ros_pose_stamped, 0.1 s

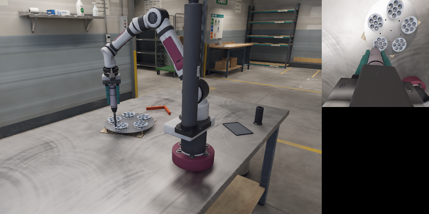R 429 47 174, 10 -9 -99, -64 -77 0, 33. Camera -425 704 510, 61 -72 -33, -77 -64 -1
pose: {position: {x: 0.4289, y: 0.0473, z: 0.1737}, orientation: {x: 0.938, y: -0.341, z: 0.060, w: 0.024}}
gripper: {position: 0.0329}

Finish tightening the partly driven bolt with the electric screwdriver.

pose: {position: {x: 0.4288, y: 0.0472, z: 0.1714}, orientation: {x: 0.938, y: -0.341, z: 0.061, w: 0.024}}
gripper: {position: 0.0009}
